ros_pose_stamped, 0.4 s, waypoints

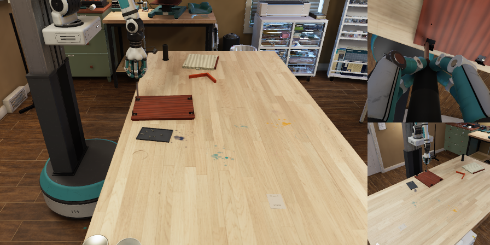R 410 -110 912, -3 -1 -100, -54 -84 2, 24, tips 0 -18 145, 15 -4 146, 10 15 146, -14 20 146, -24 -7 146. Base. Camera 683 -1569 1505, -2 86 -52, 100 2 0
pose: {position: {x: 0.4102, y: -0.1099, z: 0.9120}, orientation: {x: 0.960, y: -0.280, z: -0.013, w: 0.008}}
gripper: {position: 0.0243}
thumb: {thumb_x: 0.0000, thumb_y: -0.0184, thumb_z: 0.1455}
index: {index_x: 0.0146, index_y: -0.0043, index_z: 0.1462}
middle: {middle_x: 0.0098, middle_y: 0.0145, middle_z: 0.1456}
ring: {ring_x: -0.0140, ring_y: 0.0201, ring_z: 0.1456}
little: {little_x: -0.0242, little_y: -0.0072, little_z: 0.1460}
base: {forward: 0.0000, left: 0.0000, turn_left: 0.000}

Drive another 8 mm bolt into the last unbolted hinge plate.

pose: {position: {x: 0.4096, y: -0.1097, z: 0.9091}, orientation: {x: 0.960, y: -0.280, z: -0.013, w: 0.008}}
gripper: {position: 0.0092}
thumb: {thumb_x: -0.0020, thumb_y: 0.0096, thumb_z: 0.1255}
index: {index_x: -0.0054, index_y: -0.0013, index_z: 0.1342}
middle: {middle_x: -0.0112, middle_y: -0.0085, middle_z: 0.1236}
ring: {ring_x: 0.0022, ring_y: -0.0158, ring_z: 0.1166}
little: {little_x: 0.0148, little_y: 0.0067, little_z: 0.1130}
base: {forward: 0.0001, left: -0.0001, turn_left: 0.000}
